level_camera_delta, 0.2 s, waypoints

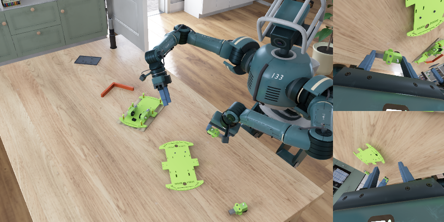R 1 861 1178, 29 85 -45, 21 40 89, 54. L 210 914 1031, -21 87 45, -87 -38 32, 68. Base. Camera 1017, 0 61 79, 100 0 0

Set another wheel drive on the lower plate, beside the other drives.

R528488485480471510500 L473492513513473492490
